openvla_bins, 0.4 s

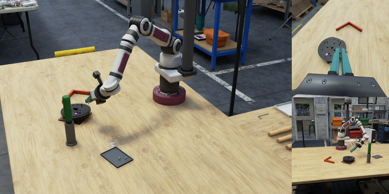R -259 16 1622, -51 24 83, 82 -15 55, 6. Camera 1605, -1 -89 -45

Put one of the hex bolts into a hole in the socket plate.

112 126 161 158 97 113 0
